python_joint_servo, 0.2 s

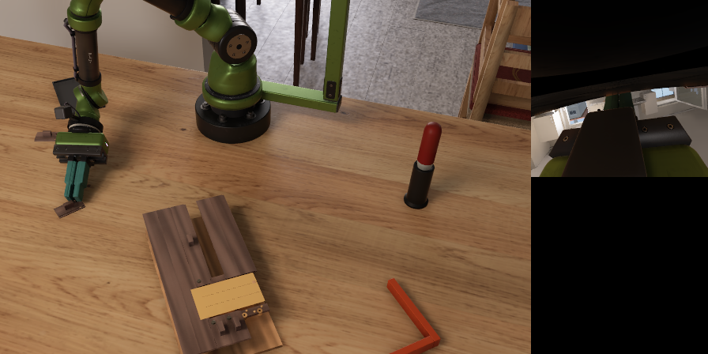R joints 48 45 -12 129 81 86 -16, 342 -207 24, 88 23 -41, -26 97 0, 6. Camera 1050 395 856, -70 -21 -68, -29 96 1
arm.servo_j([0.835, 0.786, -0.216, 2.257, 1.408, 1.494, -0.271])
arm.gripper.move(0.006)

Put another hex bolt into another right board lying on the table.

arm.servo_j([0.865, 0.809, -0.197, 2.254, 1.395, 1.535, -0.322])
arm.gripper.move(0.000)
